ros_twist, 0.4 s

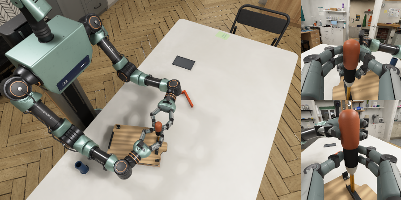R 618 -22 203, 18 98 -2, 98 -18 0, 22, tips 0 -20 144, 12 19 146, -12 19 146. L 619 -8 250, 15 -99 1, -99 -15 2, 28, tips 0 23 145, 12 -21 146, -12 -21 146. Base. Camera 832 -365 1088, -32 46 -83, 86 51 -5

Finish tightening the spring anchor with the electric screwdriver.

right_twist: {linear: {x: -0.001, y: 0.000, z: 0.010}, angular: {x: 0.00, y: 0.00, z: 0.00}}
right_gripper: {position: 0.008}
right_thumb: {thumb_x: 0.000, thumb_y: 0.000, thumb_z: 0.000}
right_index: {index_x: 0.000, index_y: 0.000, index_z: 0.000}
right_middle: {middle_x: 0.000, middle_y: 0.000, middle_z: 0.000}
left_twist: {linear: {x: 0.002, y: -0.003, z: 0.010}, angular: {x: 0.00, y: 0.00, z: 0.00}}
left_gripper: {position: 0.013}
left_thumb: {thumb_x: 0.000, thumb_y: 0.000, thumb_z: 0.000}
left_index: {index_x: 0.000, index_y: 0.000, index_z: 0.000}
left_middle: {middle_x: 0.000, middle_y: -0.003, middle_z: 0.003}
cmd_vel: {linear: {x: 0.000, y: 0.000}, angular: {z: 0.000}}
